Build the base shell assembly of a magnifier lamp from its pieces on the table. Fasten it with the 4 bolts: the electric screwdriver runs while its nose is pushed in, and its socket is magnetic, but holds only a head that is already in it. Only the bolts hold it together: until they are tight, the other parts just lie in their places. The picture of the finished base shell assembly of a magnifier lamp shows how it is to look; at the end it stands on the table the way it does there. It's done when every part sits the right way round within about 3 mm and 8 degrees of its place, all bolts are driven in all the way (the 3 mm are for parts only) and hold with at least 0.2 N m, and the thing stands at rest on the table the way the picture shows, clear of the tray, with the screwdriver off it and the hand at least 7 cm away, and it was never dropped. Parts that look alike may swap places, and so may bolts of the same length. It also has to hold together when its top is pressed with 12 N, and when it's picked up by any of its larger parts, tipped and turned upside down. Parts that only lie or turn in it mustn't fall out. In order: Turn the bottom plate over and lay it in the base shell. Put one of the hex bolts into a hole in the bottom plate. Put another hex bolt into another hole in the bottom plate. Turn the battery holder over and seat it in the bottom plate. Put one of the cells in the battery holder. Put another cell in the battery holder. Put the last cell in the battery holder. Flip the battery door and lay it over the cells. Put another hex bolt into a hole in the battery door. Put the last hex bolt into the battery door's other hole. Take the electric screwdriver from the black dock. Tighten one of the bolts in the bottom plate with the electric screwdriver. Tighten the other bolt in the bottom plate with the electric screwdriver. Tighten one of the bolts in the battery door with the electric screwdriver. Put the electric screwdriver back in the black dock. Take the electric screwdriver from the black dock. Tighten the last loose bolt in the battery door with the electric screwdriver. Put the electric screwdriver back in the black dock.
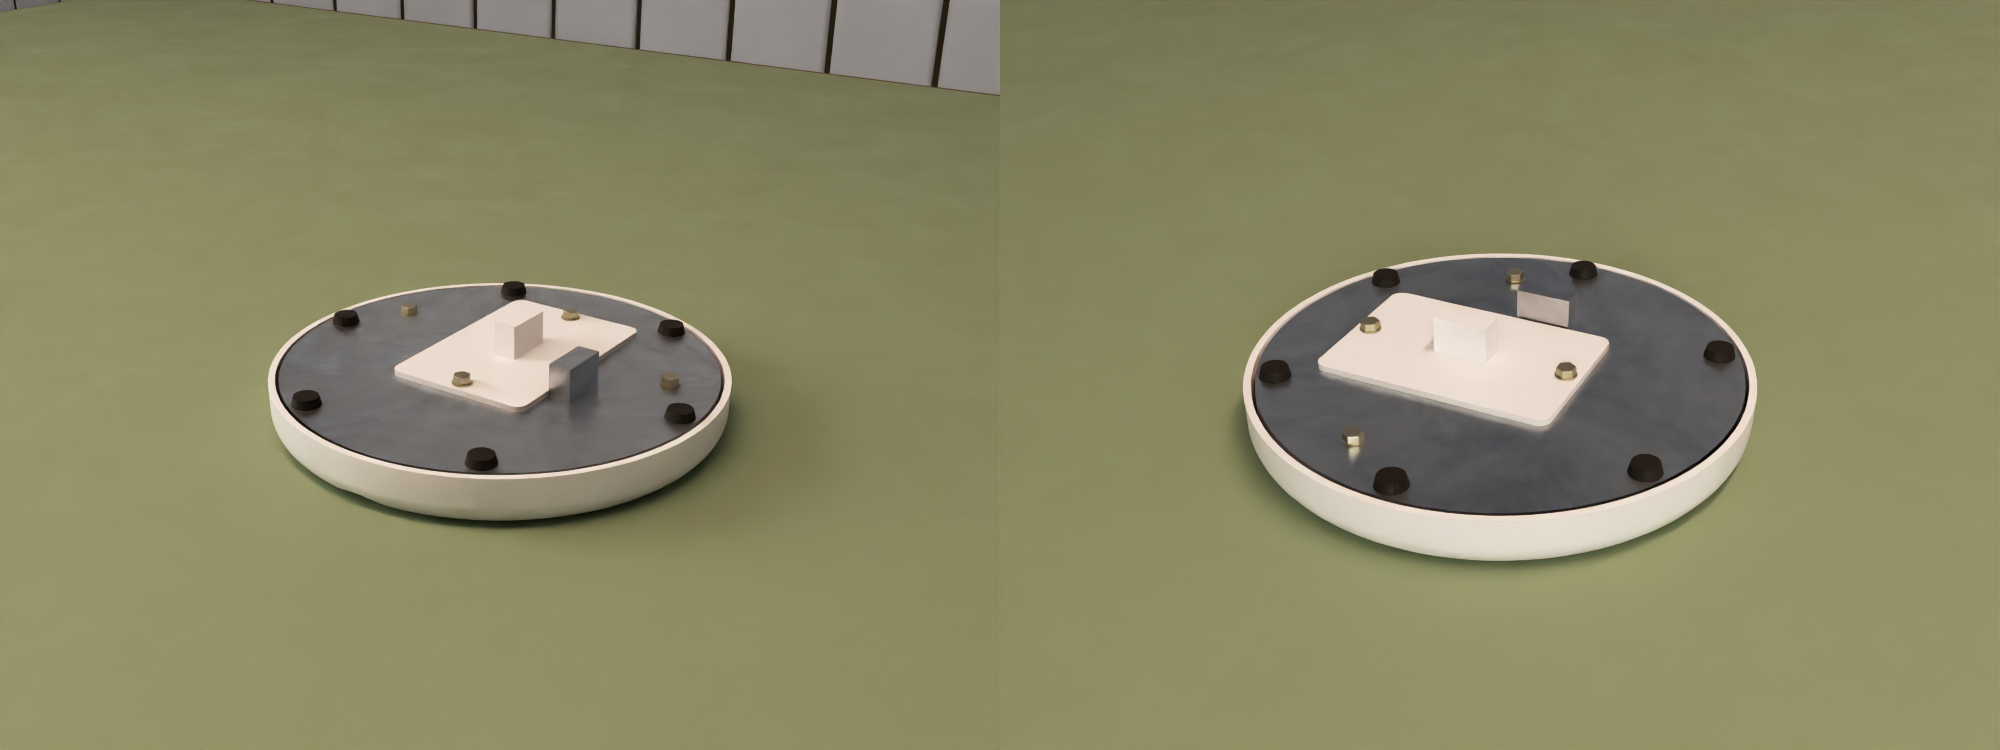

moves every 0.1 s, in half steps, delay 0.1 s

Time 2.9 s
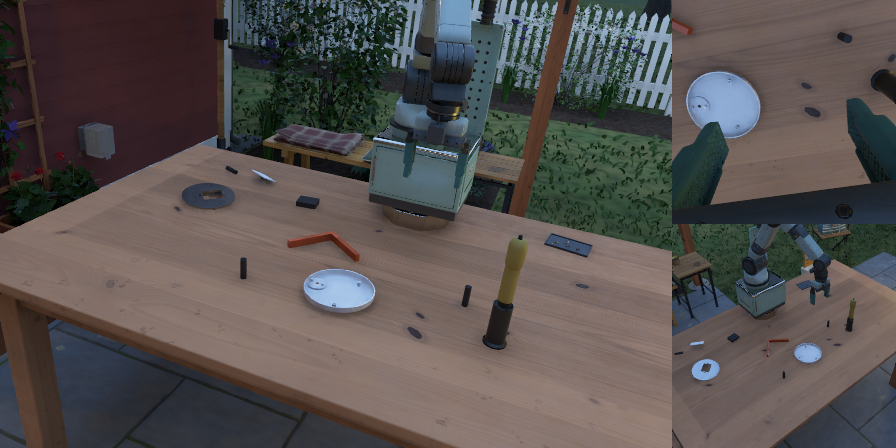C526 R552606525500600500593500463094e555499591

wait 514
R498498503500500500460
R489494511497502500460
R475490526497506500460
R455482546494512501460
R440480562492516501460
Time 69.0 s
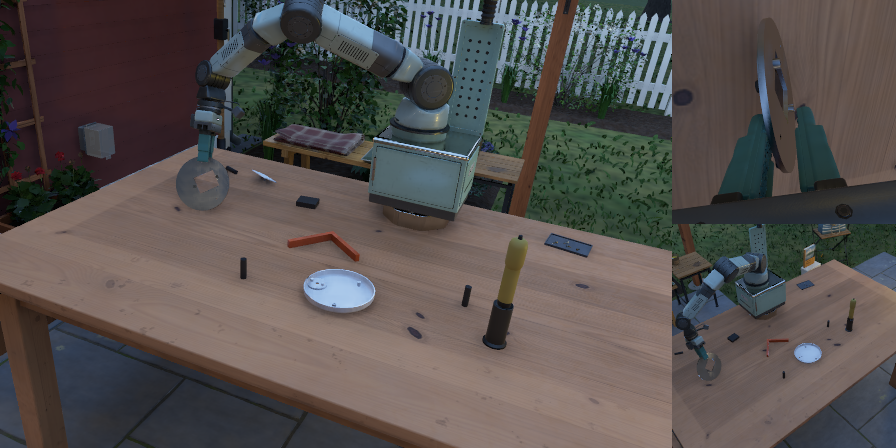C526 R415644626496593463489463408022e477543619

R498500499499500502478
hold
hold
R501500498
hold
hold
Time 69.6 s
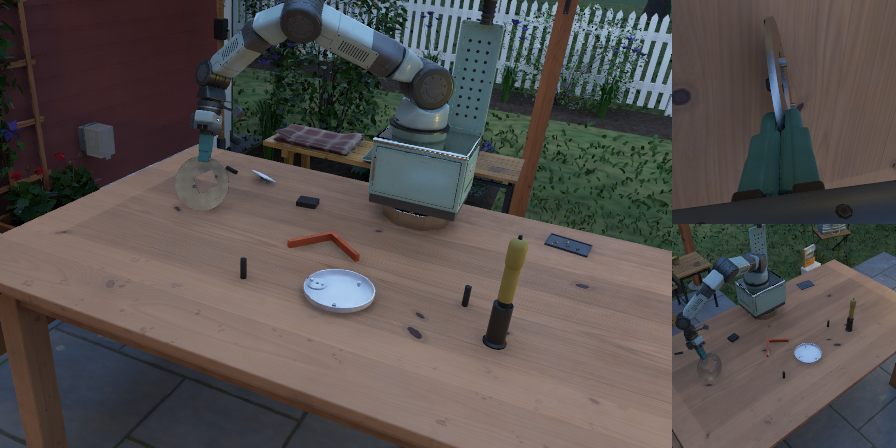C526 R415644626495592462489462408005e477542619

hold
hold
hold
hold
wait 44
R502494501
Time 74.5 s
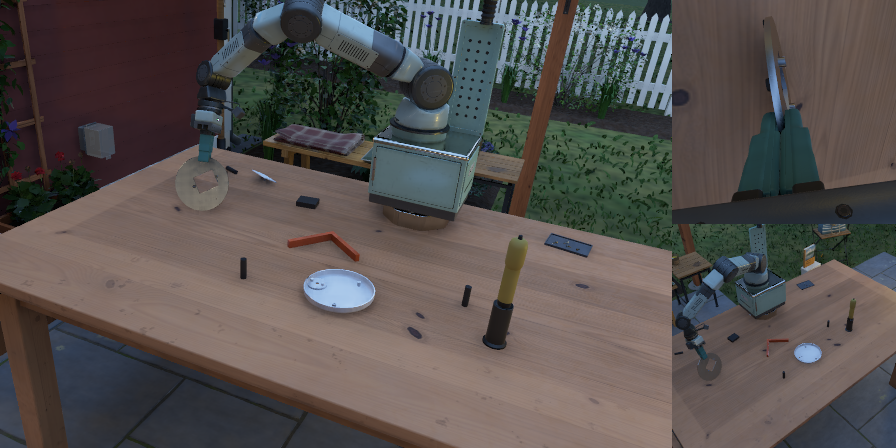C526 R415644626495592462489461408005e477542619

R502486501
R503470500506496499500
R503454492506492505500
R516440482517482511500
R532436472529470518500
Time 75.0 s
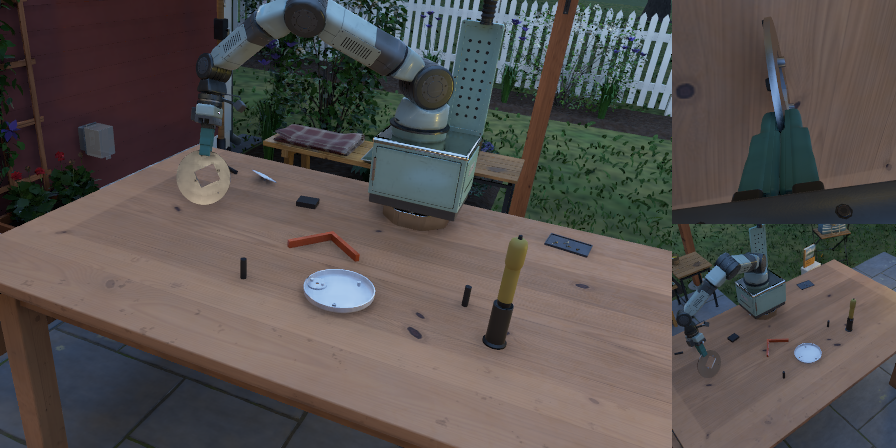C526 R417636624494595470497469405005e482535614

R543442460540460521500
R551452456547452521500
R551482453551450516500e581470398
R551510451553450513500
R549538452551454506500
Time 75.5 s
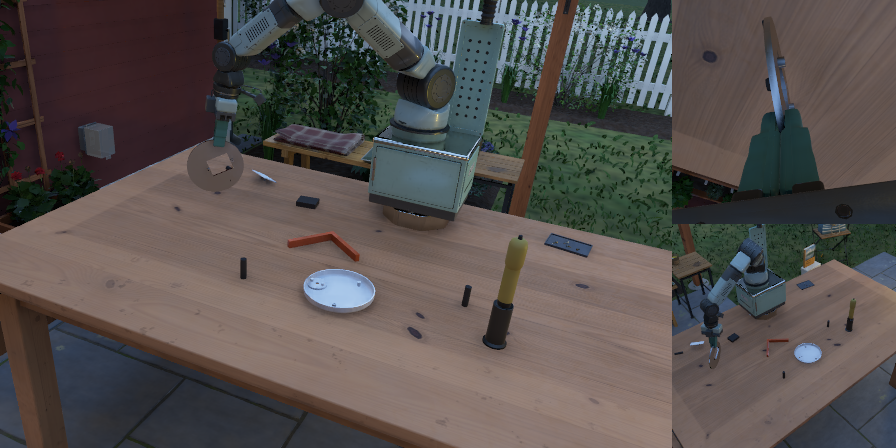C526 R428629615484599504534509407005e499523595

R542550462543462503500
R529552472533472503500
R518542483522482501500
R510530490513490500500
R504520495
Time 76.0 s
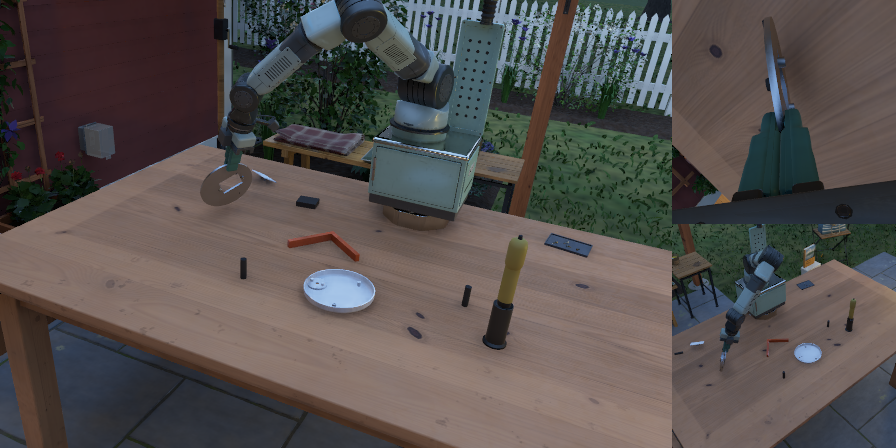C526 R436642607477593529557537427005e510534573

R501508498
R500502500
hold
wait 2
R500496500502500501500
hold
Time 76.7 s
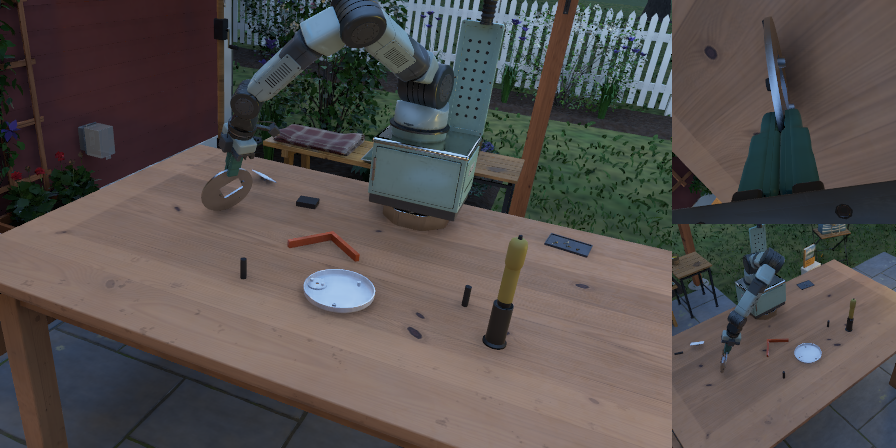C526 R436643606477593529557537427005e509535572

hold
R500500500
R500504500
R500504500
R500496500
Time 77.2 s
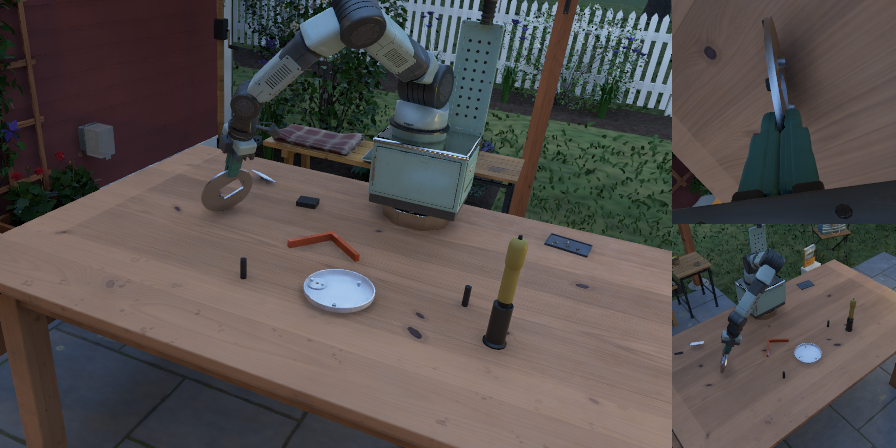C526 R436644606477593529557537427005e509536572

hold
hold
hold
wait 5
R499500502500500500517
hold
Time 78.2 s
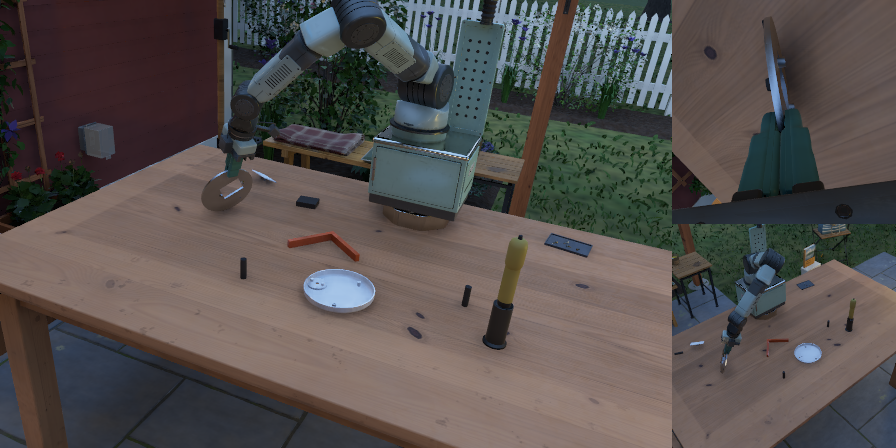C526 R436644606477593529557537427005e509536572

hold
hold
hold
hold
R501502498502500501500
R505504494505500504500
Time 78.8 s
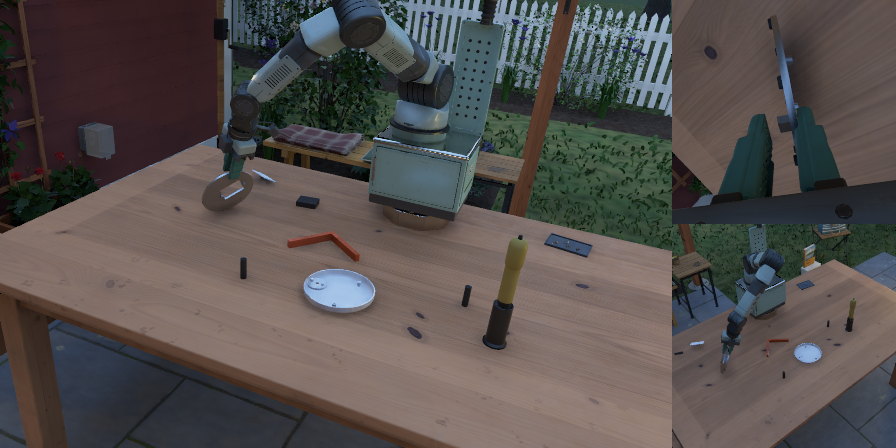C526 R436644607477593529557537427022e509536572

R511510486510500507500
R519514479514500511500
R526522470519500515500
R529528462522500517500
R530536458522500517500
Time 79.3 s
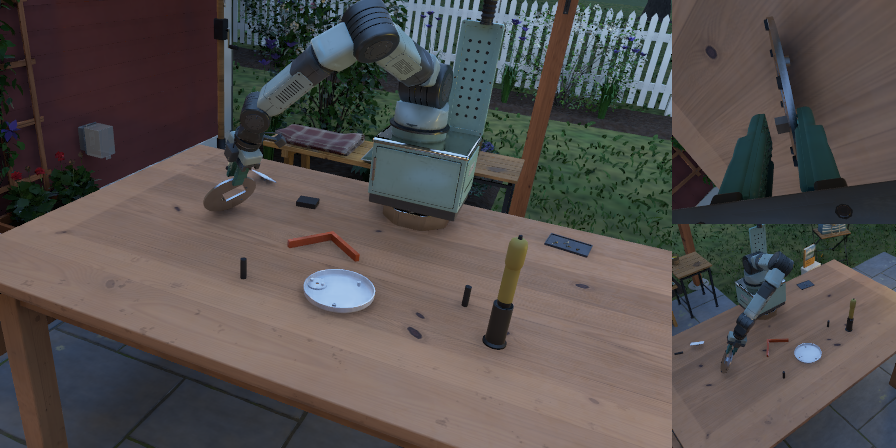C526 R441648601469586540553550432022e521547558

R531546460522500517500
R524548468519500515500
R520548475514500511500
R515546481510500507500
R511542486506500505500
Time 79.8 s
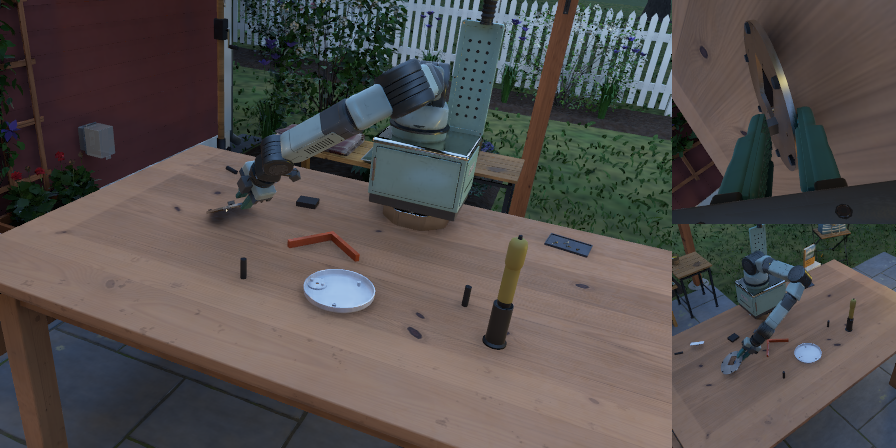C526 R447660592459574553546567442022e538572545

R507534490505500504500
R505526494
R504522495502500501500
R504522495
R505520494
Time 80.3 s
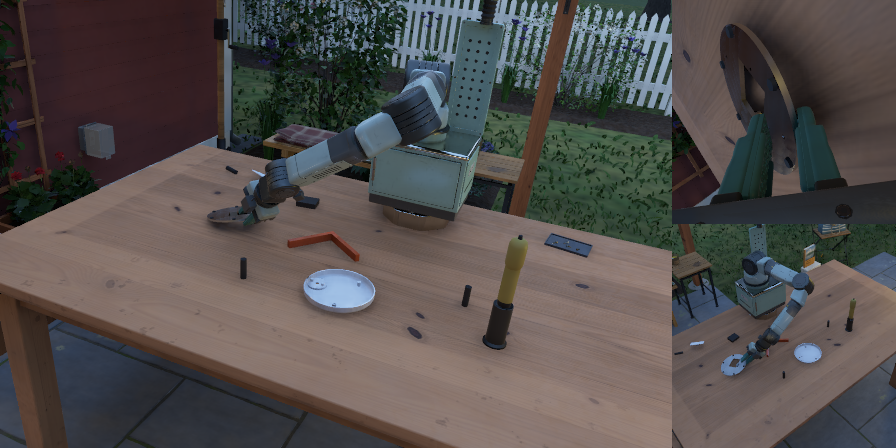C526 R449668590457571556544570444022e540581544

R505516494
R505512494502500501500
R505506494
R506502492
R506500492
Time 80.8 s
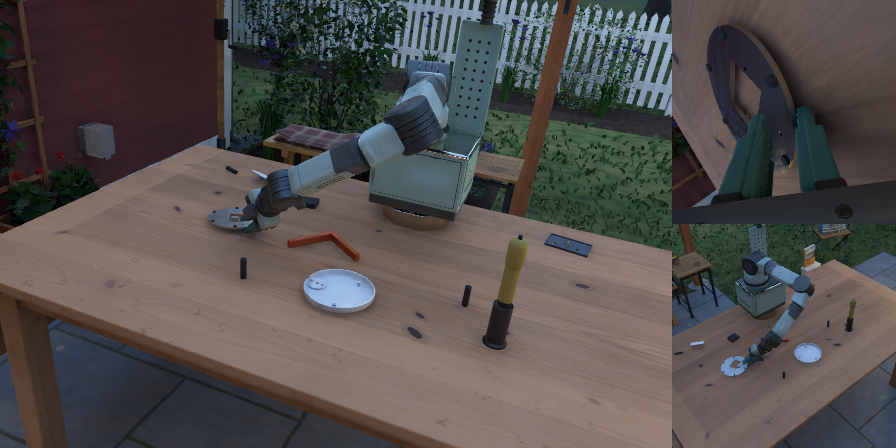C526 R450671588456570556543571445022e542584544

R508500493
R506498495
hold
R501500498
hold
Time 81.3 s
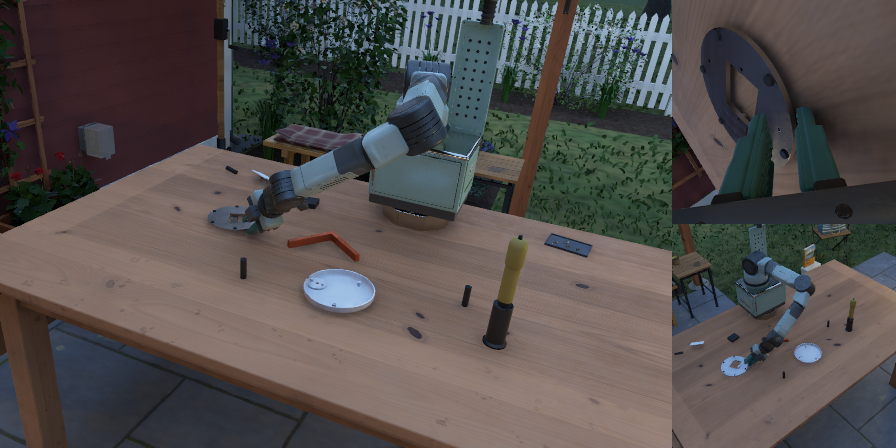C526 R451671587456570556543571445022e544584544

hold
hold
hold
hold
hold
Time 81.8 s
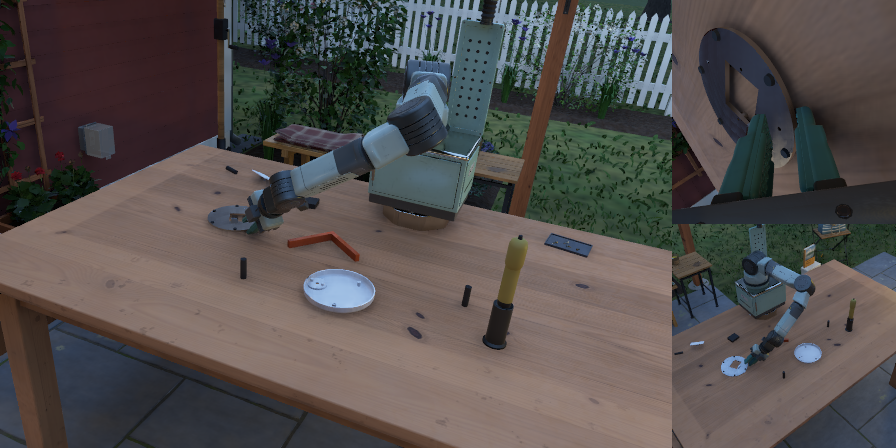C526 R452671587456570556543571445022e544584544

hold
hold
hold
hold
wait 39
R502496497e506502499
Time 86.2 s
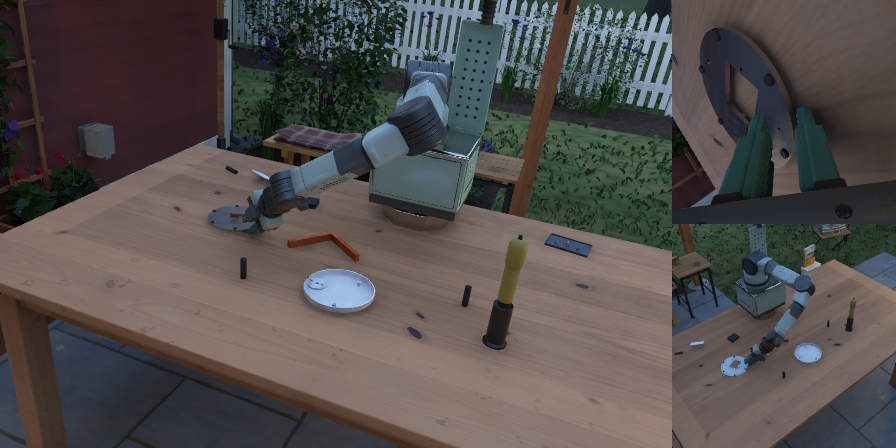C526 R452671587456570556543571445022e544584544

R506486492
R510472487497500500500
R513458480494502498500
R509448482484508495505
R497446498467516490500
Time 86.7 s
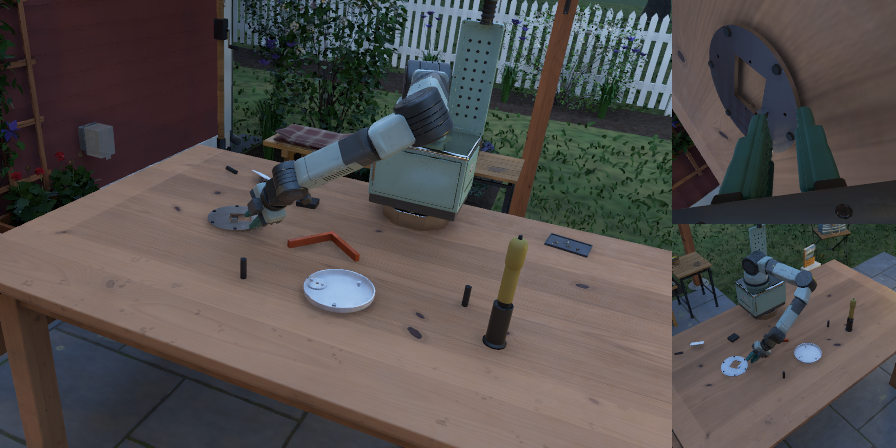C526 R454663583459574553543567440022e545574544

R483446512454526487500e407358545
R474450520448532482500
R467460523447532477497
R460470529447536474500
R460490529451534475500e382450601
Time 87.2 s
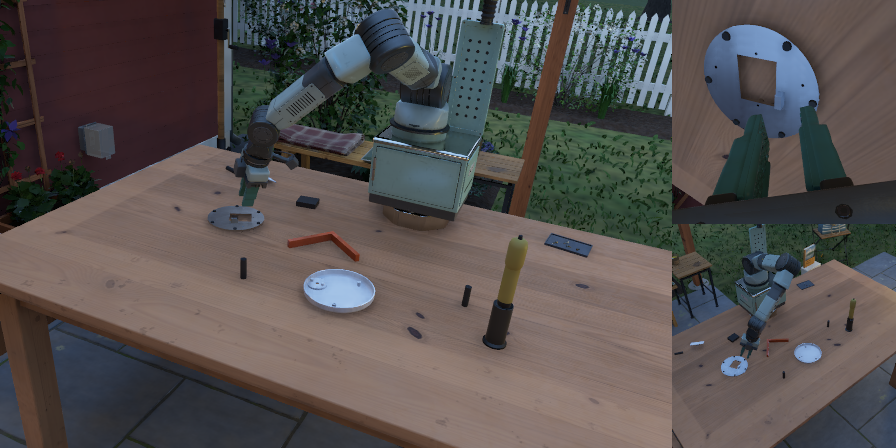C526 R447652588484596522530526408024e517541563

R460510532456532476500
R470526525467524480500
R483532515483514487500
R495528504
hold
